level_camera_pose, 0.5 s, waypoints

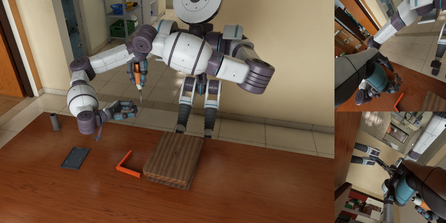R -155 731 1095, 100 6 6, -6 -8 100, 0, tips 24 49 133, 28 65 135, 9 55 83. L -138 576 1100, 3 100 -6, 63 -6 -78, 25, tips 21 -34 153, 33 -80 154, 9 -78 154. Base. Camera 971, -1 56 83, 100 2 0
R461683524600506506494492600000t500500500i500500500m500500500 L465644525503600494563494422025t500500500i500500500m500500500 B500500500

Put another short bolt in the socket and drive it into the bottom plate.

R467682524600504507493489599000t501502499i501498499 L465644525503600494563494422009t503477493i498515495m500508497
